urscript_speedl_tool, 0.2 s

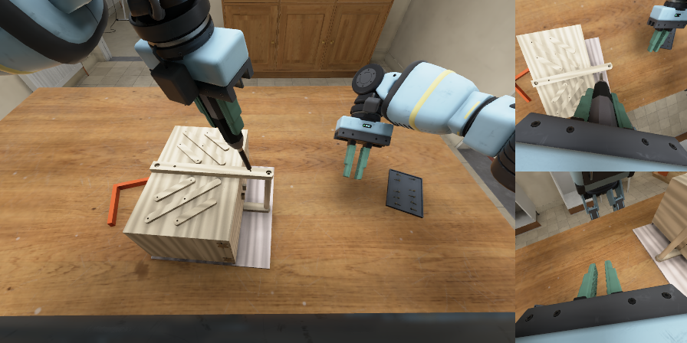R 221 393 308, -21 63 -75, -97 -5 23, 15. L -47 199 252, 20 96 17, 86 -9 -51, 29. Base. Camera 549, 0 78 62, 100 0 0

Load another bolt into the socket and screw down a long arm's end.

speedl(in_tool([-0.045, -0.098, -0.004, 0.30, -0.29, -0.55]), a=5) # right
rq_move(220) # right
speedl(in_tool([-0.035, -0.203, -0.051, 0.09, -0.28, 0.00]), a=5) # left
rq_move(255) # left
set_base([0.000, 0.000, 0.00])
